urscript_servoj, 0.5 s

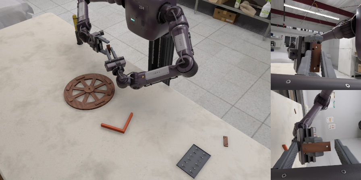R joints 60 69 -87 123 -4 40 -29, 371 -13 990, -7 100 0, 0 0 100, 76. L joints 56 51 -96 101 29 68 79, 379 10 991, -31 -86 41, -94 34 0, 18. Torso joints 654. Base. Camera 1026 895 1739, -49 -51 -70, -71 70 -1
servoj([1.0481, 1.2111, -1.5123, 2.1508, -0.0650, 0.6945, -0.5064]) # right
rq_move(80) # right
servoj([0.9843, 0.8947, -1.6669, 1.7684, 0.5022, 1.1882, 1.3833]) # left
rq_move(212) # left
set_torso([0.654])
set_base([0.000, 0.000, 0.0000])

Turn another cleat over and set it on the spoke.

servoj([1.0447, 1.2099, -1.5118, 2.1495, -0.0625, 0.6959, -0.5065]) # right
rq_move(145) # right
servoj([0.9851, 0.8955, -1.6669, 1.7676, 0.5010, 1.1894, 1.3847]) # left
rq_move(255) # left
